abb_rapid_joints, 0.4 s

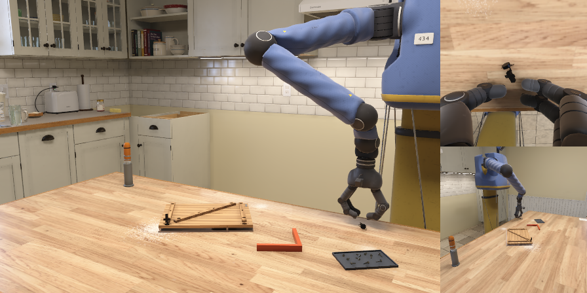R joints 79 34 -125 119 -57 -27 -95, 492 -157 28, 0 1 -100, -9 -100 -1, 25, tips 0 -24 159, 15 23 160, -15 23 160. Torso joints 870. Base. Camera 1839 131 523, -83 -53 -19, -54 84 0
MoveAbsJ [79.1,34.4,-124.9,119.5,-56.5,-27.1,-95.5], vmax, fine, tool0;
g_MoveTo 24.6;
Set_thumb [0.0,-24.2,158.6];
Set_index [15.2,23.0,159.7];
Set_middle [-15.2,22.9,159.9];
Set_torso [869.9];
Set_base [0.0,0.0,0.0];

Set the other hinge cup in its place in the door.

MoveAbsJ [77.7,34.2,-125.1,117.8,-55.2,-27.7,-97.4], vmax, fine, tool0;
Set_thumb [0.0,-24.1,158.6];
Set_index [15.2,22.9,159.8];
Set_middle [-15.2,22.8,160.0];
